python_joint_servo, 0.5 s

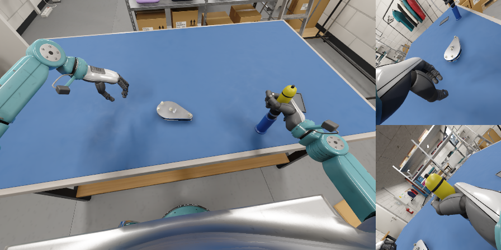R joints -19 36 13 116 127 -19 3, 456 -292 920, 48 88 2, 88 -48 -4, 0, tips 35 65 102, 20 37 71, 5 36 70. L joints 67 36 -51 73 86 -72 -47, 591 202 862, 0 -1 -100, -35 94 -1, 30, tips 15 -25 125, 21 -69 125, 4 -70 125. Torso joints 256. Base. Head -8 58. Camera 158 -9 1295, 52 -7 -85, -14 -99 0
right.servo_j([-0.327, 0.634, 0.220, 2.024, 2.216, -0.325, 0.056])
right.gripper.move(0.000)
right.move_thumb(0.035, 0.065, 0.102)
right.move_index(0.020, 0.037, 0.071)
right.move_middle(0.005, 0.036, 0.070)
left.servo_j([1.173, 0.635, -0.887, 1.272, 1.505, -1.251, -0.813])
left.gripper.move(0.030)
left.move_thumb(0.015, -0.025, 0.125)
left.move_index(0.021, -0.069, 0.125)
left.move_middle(0.004, -0.070, 0.125)
torso.move(0.256)
base.move(0.000, 0.000, 0.000)
head.move(-0.141, 1.013)

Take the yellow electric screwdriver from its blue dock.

right.servo_j([-0.433, 0.865, 0.282, 2.178, 2.221, -0.132, 0.246])
right.move_thumb(0.033, 0.074, 0.096)
right.move_index(0.021, 0.045, 0.051)
right.move_middle(0.006, 0.045, 0.053)
left.servo_j([1.172, 0.636, -0.887, 1.275, 1.504, -1.251, -0.811])
left.move_thumb(0.015, -0.024, 0.125)
